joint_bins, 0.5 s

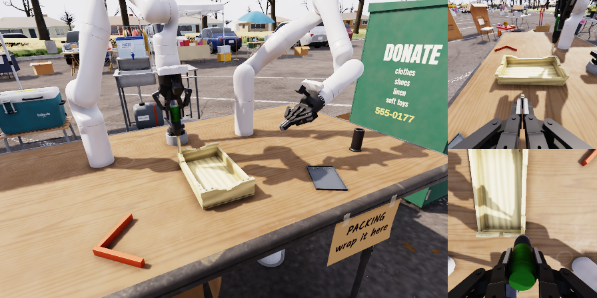R joints 111 25 80 113 -29 66 -19, 263 -50 220, -2 2 -100, 0 -100 -2, 33. L joints -58 50 -35 109 -31 62 138, 419 303 163, 1 -88 -48, -100 -1 -1, 2. Camera 1073 -218 460, -83 35 -43, 41 91 -4

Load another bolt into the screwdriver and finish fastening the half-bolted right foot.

127 129 127 128 127 127 129 1 128 128 128 128 128 128 128 1
